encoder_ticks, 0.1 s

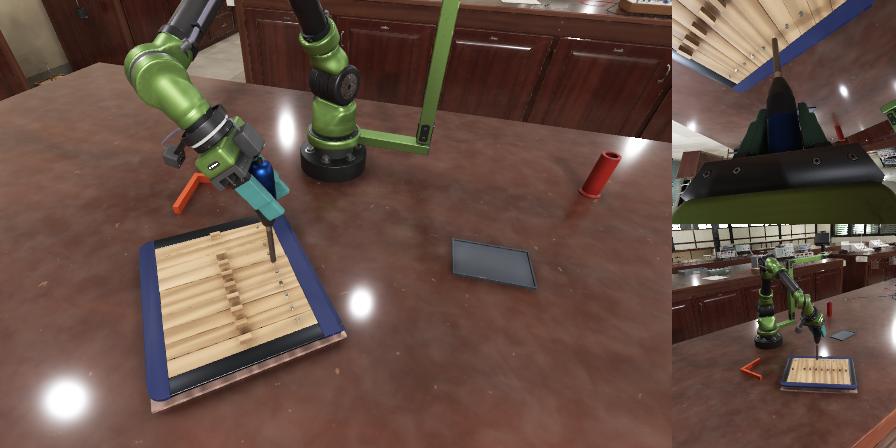R joints 26 25 17 97 -2 91 -150, 391 25 173, -15 56 -82, -97 -24 1, 40. Camera 785 231 508, -72 -20 -66, -29 96 2
2344,2335,2240,3147,2030,3079,336,40

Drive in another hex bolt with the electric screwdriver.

2344,2334,2240,3146,2030,3080,336,30
